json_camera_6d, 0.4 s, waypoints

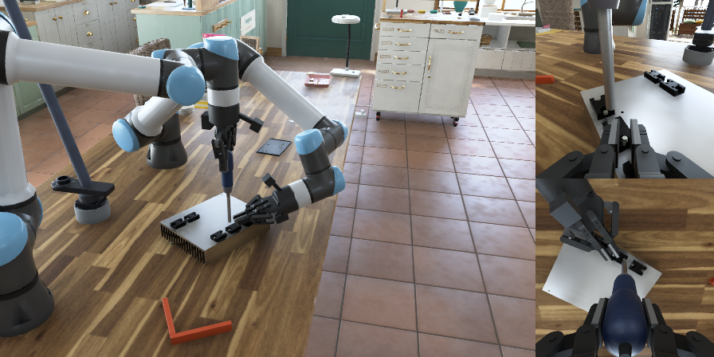R -105 -47 1225, 0 90 44, -22 43 -87, 34. L -67 107 1332, -92 37 -14, -30 -43 85, 10. Camera 781, 0 -89 -46
{"right": {"position": [-0.105, -0.047, 1.225], "rotation": [0.975, 0.099, -0.198, -0.222, 0.431, -0.875], "gripper": 0.034}, "left": {"position": [-0.067, 0.107, 1.332], "rotation": [-0.253, -0.825, -0.506, -0.301, -0.429, 0.851], "gripper": 0.010}}

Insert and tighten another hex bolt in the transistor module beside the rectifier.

{"right": {"position": [-0.088, -0.056, 1.235], "rotation": [0.975, 0.098, -0.199, -0.222, 0.432, -0.874], "gripper": 0.024}, "left": {"position": [-0.057, 0.099, 1.335], "rotation": [-0.265, -0.830, -0.490, -0.293, -0.415, 0.862], "gripper": 0.011}}
